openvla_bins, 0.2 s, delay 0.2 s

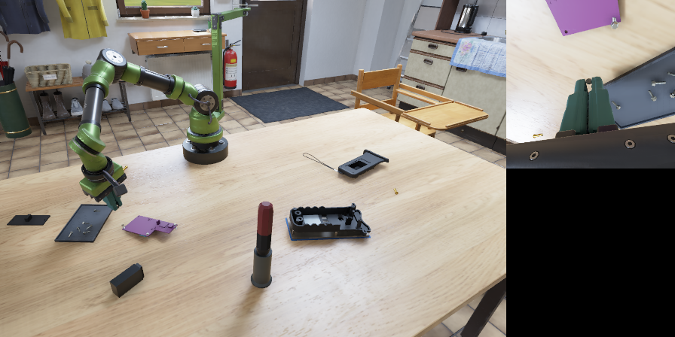R -377 94 866, -5 67 74, -51 62 -60, 6. Camera 584, 3 -86 -52

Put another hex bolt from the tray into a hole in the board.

139 126 128 90 163 124 0
